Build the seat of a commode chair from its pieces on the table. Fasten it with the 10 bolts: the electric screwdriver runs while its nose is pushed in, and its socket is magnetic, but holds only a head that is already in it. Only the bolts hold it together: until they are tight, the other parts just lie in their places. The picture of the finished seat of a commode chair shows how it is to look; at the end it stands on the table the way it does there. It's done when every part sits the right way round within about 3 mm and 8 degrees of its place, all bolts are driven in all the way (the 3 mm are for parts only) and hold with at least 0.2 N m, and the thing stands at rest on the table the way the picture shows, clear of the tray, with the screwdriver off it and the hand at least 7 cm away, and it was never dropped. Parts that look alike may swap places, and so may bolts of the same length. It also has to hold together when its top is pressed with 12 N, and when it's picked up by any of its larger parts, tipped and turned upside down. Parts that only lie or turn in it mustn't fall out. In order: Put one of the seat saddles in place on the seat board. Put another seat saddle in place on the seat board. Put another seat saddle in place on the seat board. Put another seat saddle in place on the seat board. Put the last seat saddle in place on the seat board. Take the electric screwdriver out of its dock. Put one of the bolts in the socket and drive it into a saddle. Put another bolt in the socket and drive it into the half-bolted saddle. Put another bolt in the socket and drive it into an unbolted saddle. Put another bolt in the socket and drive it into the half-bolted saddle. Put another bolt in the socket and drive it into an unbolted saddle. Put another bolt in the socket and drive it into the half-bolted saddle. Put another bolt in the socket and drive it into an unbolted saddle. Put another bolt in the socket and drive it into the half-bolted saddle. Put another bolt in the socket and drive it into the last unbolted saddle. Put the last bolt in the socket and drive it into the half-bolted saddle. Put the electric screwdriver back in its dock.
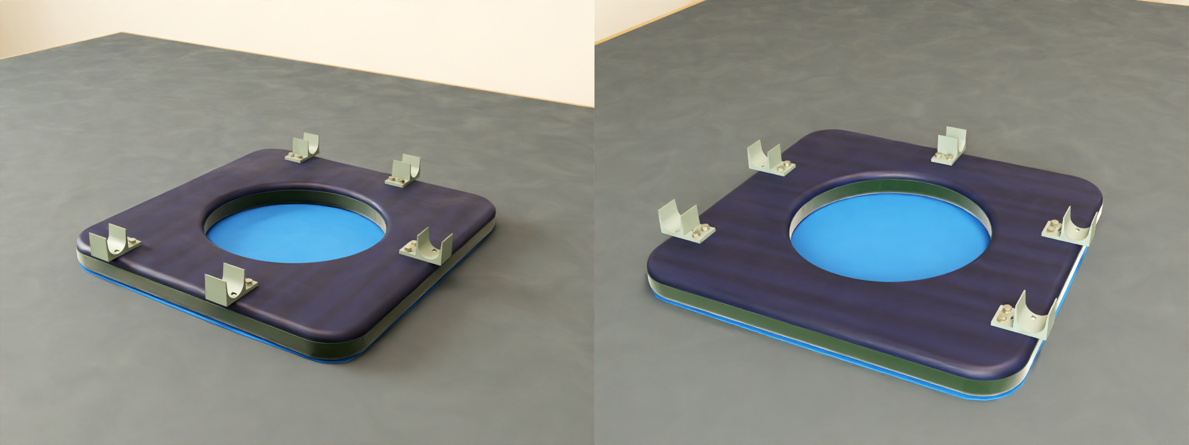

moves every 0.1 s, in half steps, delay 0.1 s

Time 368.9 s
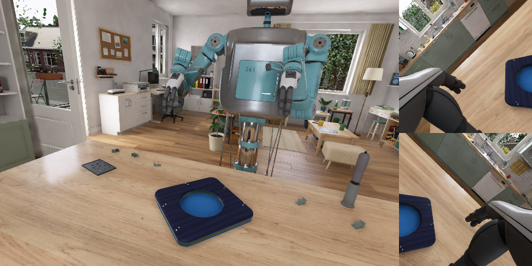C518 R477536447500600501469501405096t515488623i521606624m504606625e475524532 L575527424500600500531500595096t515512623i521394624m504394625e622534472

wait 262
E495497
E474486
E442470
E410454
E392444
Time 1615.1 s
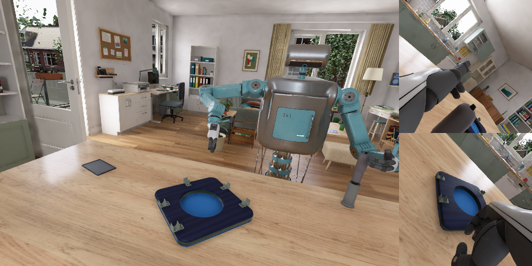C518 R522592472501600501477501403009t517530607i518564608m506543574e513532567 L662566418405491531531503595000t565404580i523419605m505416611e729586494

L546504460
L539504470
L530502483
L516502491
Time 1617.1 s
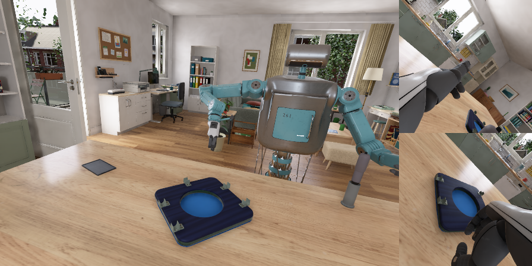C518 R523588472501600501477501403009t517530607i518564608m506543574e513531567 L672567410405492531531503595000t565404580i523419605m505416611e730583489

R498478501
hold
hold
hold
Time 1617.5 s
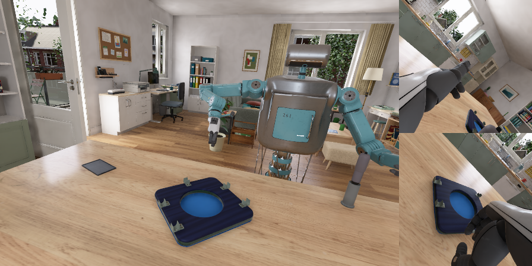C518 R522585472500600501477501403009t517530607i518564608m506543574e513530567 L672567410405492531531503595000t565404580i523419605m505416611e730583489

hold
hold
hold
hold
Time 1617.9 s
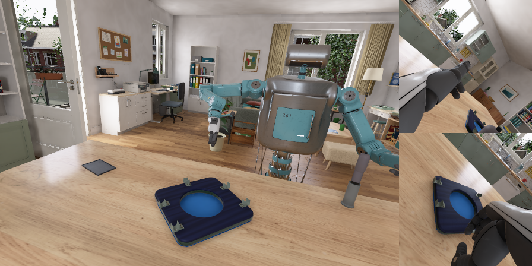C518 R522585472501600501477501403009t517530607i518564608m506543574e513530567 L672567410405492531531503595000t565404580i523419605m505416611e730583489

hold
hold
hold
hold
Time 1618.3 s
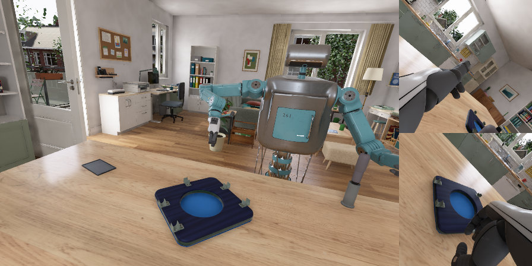C518 R522585472501600501477501403009t517530607i518564608m506543574e513530567 L672567410405492531531503595000t565404580i523419605m505416611e730583489

done
